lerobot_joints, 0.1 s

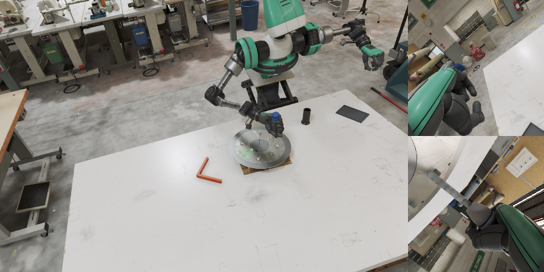R joints 37 52 -14 101 84 -29 -119, 689 -283 177, 99 -9 -8, 8 99 -13, 0, tips 35 64 102, 20 37 69, 5 36 69, -9 32 64, -22 30 62. L joints 134 90 -98 133 60 -61 50, 529 298 270, 42 0 -91, -91 1 -42, 2, tips 17 -34 106, 18 -60 108, 7 -43 74, -10 -40 66, -21 -39 59. Torso joints 151. Base. Camera 1562 -770 1064, -75 12 -66, 26 96 -13
{"right_j1.pos": 37.4, "right_j2.pos": 51.5, "right_j3.pos": -14.4, "right_j4.pos": 101.5, "right_j5.pos": 83.5, "right_j6.pos": -29.1, "right_j7.pos": -119.0, "right_grip.pos": 0, "right_thumb_x.pos": 35.2, "right_thumb_y.pos": 64.0, "right_thumb_z.pos": 102.5, "right_index_x.pos": 20.0, "right_index_y.pos": 37.4, "right_index_z.pos": 68.8, "right_middle_x.pos": 5.2, "right_middle_y.pos": 36.2, "right_middle_z.pos": 68.6, "right_ring_x.pos": -9.5, "right_ring_y.pos": 31.6, "right_ring_z.pos": 64.0, "right_little_x.pos": -21.6, "right_little_y.pos": 30.4, "right_little_z.pos": 62.0, "left_j1.pos": 134.1, "left_j2.pos": 90.2, "left_j3.pos": -98.3, "left_j4.pos": 132.7, "left_j5.pos": 59.9, "left_j6.pos": -61.1, "left_j7.pos": 50.2, "left_grip.pos": 3, "left_thumb_x.pos": 17.4, "left_thumb_y.pos": -34.2, "left_thumb_z.pos": 106.2, "left_index_x.pos": 18.1, "left_index_y.pos": -60.0, "left_index_z.pos": 107.5, "left_middle_x.pos": 6.6, "left_middle_y.pos": -43.3, "left_middle_z.pos": 74.3, "left_ring_x.pos": -10.0, "left_ring_y.pos": -40.1, "left_ring_z.pos": 66.0, "left_little_x.pos": -21.1, "left_little_y.pos": -38.8, "left_little_z.pos": 59.4, "t1.pos": 150.9, "forward.pos": 0.0, "left.pos": 0.0, "turn_left.pos": 0.0}

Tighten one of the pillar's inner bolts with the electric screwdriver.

{"right_j1.pos": 37.2, "right_j2.pos": 51.0, "right_j3.pos": -14.8, "right_j4.pos": 100.9, "right_j5.pos": 83.7, "right_j6.pos": -28.8, "right_j7.pos": -119.7, "right_grip.pos": 0, "right_thumb_x.pos": 34.2, "right_thumb_y.pos": 65.9, "right_thumb_z.pos": 101.7, "right_index_x.pos": 21.0, "right_index_y.pos": 43.5, "right_index_z.pos": 55.8, "right_middle_x.pos": 5.3, "right_middle_y.pos": 43.2, "right_middle_z.pos": 56.6, "right_ring_x.pos": -11.0, "right_ring_y.pos": 41.7, "right_ring_z.pos": 55.0, "right_little_x.pos": -21.6, "right_little_y.pos": 39.4, "right_little_z.pos": 49.0, "left_j1.pos": 134.1, "left_j2.pos": 90.0, "left_j3.pos": -98.4, "left_j4.pos": 132.6, "left_j5.pos": 59.9, "left_j6.pos": -61.1, "left_j7.pos": 50.3, "left_grip.pos": 3, "left_thumb_x.pos": 17.3, "left_thumb_y.pos": -34.2, "left_thumb_z.pos": 106.2, "left_index_x.pos": 18.0, "left_index_y.pos": -59.9, "left_index_z.pos": 107.4, "left_middle_x.pos": 6.6, "left_middle_y.pos": -43.4, "left_middle_z.pos": 74.5, "left_ring_x.pos": -9.7, "left_ring_y.pos": -40.7, "left_ring_z.pos": 65.8, "left_little_x.pos": -20.9, "left_little_y.pos": -38.8, "left_little_z.pos": 59.5, "t1.pos": 150.7, "forward.pos": -0.1, "left.pos": 0.0, "turn_left.pos": 0.0}
